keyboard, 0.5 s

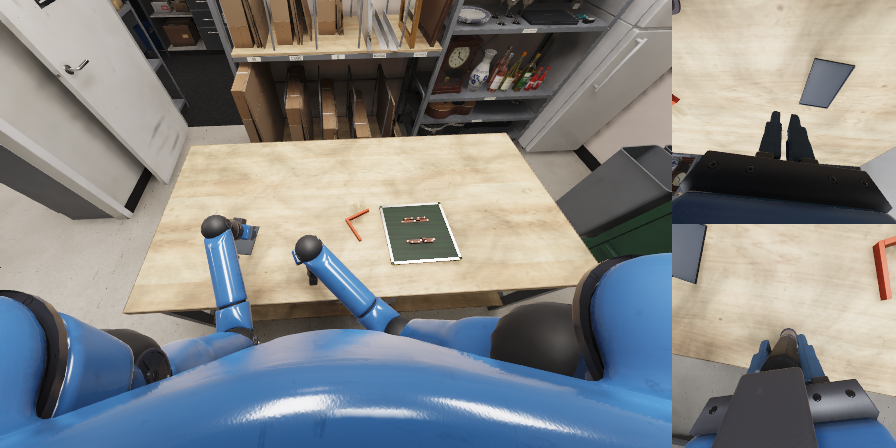R -105 761 327, -14 94 31, 92 0 40, 37. L -326 747 410, 5 91 41, -99 0 11, 13. Base. Camera 931, 0 85 52, 100 0 0

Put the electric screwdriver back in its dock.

R> s1 z19
